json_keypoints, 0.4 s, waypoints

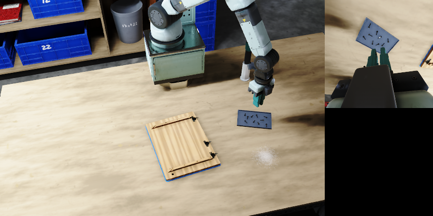R 388 277 121, -1 -1 -100, 37 -93 0, 11. Camera 1352 -247 1173, -70 9 -71, 18 98 -6
{"arm": {"points": [388.7, 277.9, 241.3, 382.3, 291.4, 121.3, 393.6, 263.0, 121.4]}}

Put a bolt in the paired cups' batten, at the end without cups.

{"arm": {"points": [386.0, 280.8, 234.2, 371.6, 288.6, 114.3, 395.5, 269.5, 114.1]}}
